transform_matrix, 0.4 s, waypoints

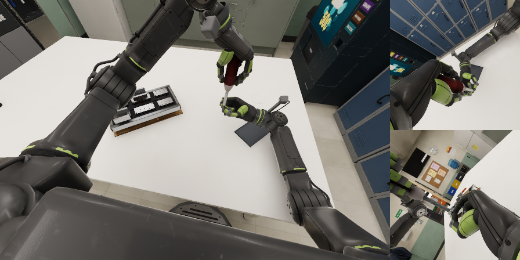R 473 -4 148, -57 80 18, 81 58 1, 0, tips 19 41 106, 19 54 107, 7 45 63, -10 43 56, -22 42 51. L 478 -13 275, 2 4 -100, -20 98 4, 27, tips 14 -23 124, 24 -64 125, 6 -65 125, -10 -42 57, -22 -42 51. Base. Head 12 56. Camera 93 14 554, 55 12 -83, 21 -98 0
right matrix: 0.098 0.813 -0.574 0.473 -0.146 0.582 0.800 -0.004 0.984 0.005 0.175 0.148; gripper: 0.000; thumb: 0.019 0.041 0.106; index: 0.019 0.054 0.107; middle: 0.007 0.045 0.063; ring: -0.010 0.043 0.056; little: -0.022 0.042 0.051
left matrix: -0.981 -0.195 0.023 0.478 -0.194 0.980 0.042 -0.013 -0.030 0.037 -0.999 0.275; gripper: 0.027; thumb: 0.014 -0.023 0.124; index: 0.024 -0.064 0.125; middle: 0.006 -0.065 0.125; ring: -0.010 -0.042 0.057; little: -0.022 -0.042 0.051
base: 0.000 0.000 0.000
head: 0.207 0.971

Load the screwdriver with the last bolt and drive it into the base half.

right matrix: 0.090 0.781 -0.619 0.476 -0.120 0.625 0.771 -0.007 0.989 0.005 0.149 0.154; thumb: 0.019 0.044 0.104; index: 0.020 0.050 0.105; little: -0.021 0.042 0.051
left matrix: -0.981 -0.195 0.023 0.479 -0.194 0.980 0.042 -0.013 -0.031 0.037 -0.999 0.276; gripper: 0.012; thumb: 0.015 -0.038 0.121; index: 0.023 -0.055 0.123; middle: 0.006 -0.057 0.122; ring: -0.010 -0.042 0.056
